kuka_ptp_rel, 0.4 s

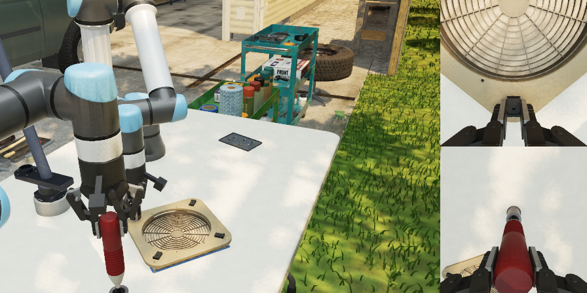R joints 1 -14 116 102 90 61, 436 -277 253, 1 0 -100, -87 -50 0, 35. L joints 44 9 127 136 90 -130, 283 15 59, 0 0 -100, 10 -99 0, 15. Camera 871 -792 732, -35 83 -44, 92 39 1

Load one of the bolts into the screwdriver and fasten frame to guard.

R: PTP_REL {A1 -0.17, A2 -0.96, A3 -7.94, A4 -8.89, A5 0.00, A6 -0.17}
R: GRIP(25.7)
L: PTP_REL {A1 0.13, A2 0.45, A3 0.11, A4 0.41, A5 0.15, A6 0.12}
L: GRIP(0.0)
